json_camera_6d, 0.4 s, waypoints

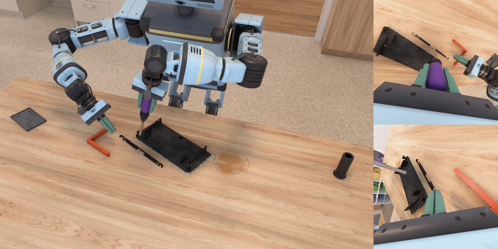R -301 23 1310, 62 76 18, -78 63 5, 2. L -145 -64 1152, -24 66 71, -92 -39 5, 34. Base. Camera 942, 1 -76 -65
{"right": {"position": [-0.301, 0.023, 1.310], "rotation": [0.076, 0.172, -0.982, -0.777, 0.627, 0.050], "gripper": 0.002}, "left": {"position": [-0.145, -0.064, 1.152], "rotation": [-0.309, 0.645, -0.699, -0.921, -0.386, 0.051], "gripper": 0.034}, "base": [0.000, 0.000, 0.000]}

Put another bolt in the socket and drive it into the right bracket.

{"right": {"position": [-0.237, 0.033, 1.294], "rotation": [0.366, -0.237, -0.900, -0.615, 0.664, -0.425], "gripper": 0.000}, "left": {"position": [-0.145, -0.065, 1.152], "rotation": [-0.309, 0.645, -0.699, -0.921, -0.387, 0.050], "gripper": 0.025}, "base": [0.000, 0.000, 0.000]}
